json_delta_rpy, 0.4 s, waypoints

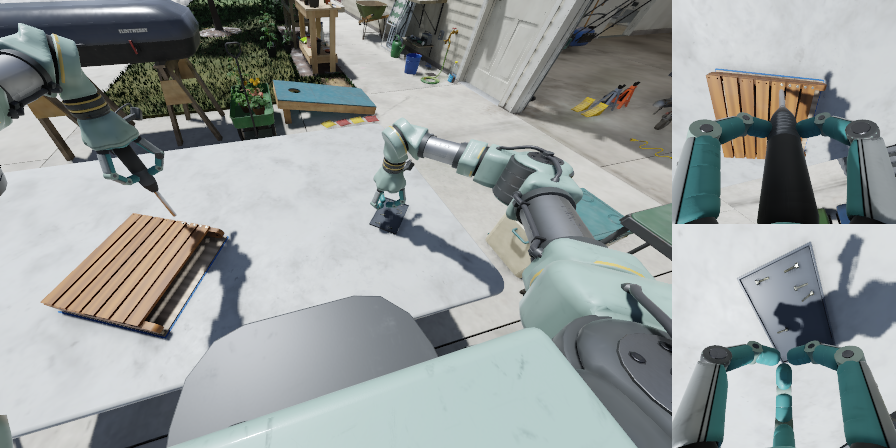R 560 -307 821, 0 0 -100, -100 9 0, 10, tips 0 -13 132, 11 6 133, -11 6 133. L 651 326 999, -6 -1 -100, 17 -99 -1, 28, tips 0 23 132, 20 -11 133, -17 -11 131. Base. Head -15 50. Camera 102 -20 1354, 61 -16 -77, -26 -97 0

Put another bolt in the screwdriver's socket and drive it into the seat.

{"right": {"position": {"x": 4.3, "y": -1.2, "z": 1.8}, "rotation": {"roll": -0.5, "pitch": 0.0, "yaw": -33.6}, "thumb": {"thumb_x": 0.0, "thumb_y": -0.1, "thumb_z": 0.9}, "index": {"index_x": 0.1, "index_y": 0.0, "index_z": -0.1}, "middle": {"middle_x": 0.5, "middle_y": -0.3, "middle_z": -0.2}}, "left": {"position": {"x": -0.2, "y": -0.3, "z": 1.9}, "rotation": {"roll": 0.1, "pitch": 0.0, "yaw": 0.0}, "grip": 0.10, "thumb": {"thumb_x": 0.0, "thumb_y": -17.3, "thumb_z": -11.3}, "index": {"index_x": -23.0, "index_y": 13.5, "index_z": -19.0}, "middle": {"middle_x": 19.0, "middle_y": 12.0, "middle_z": -14.0}}, "base": {"forward": -0.1, "left": 0.4, "turn_left": 0.0}, "head": {"pan": 1.0, "tilt": 0.0}}
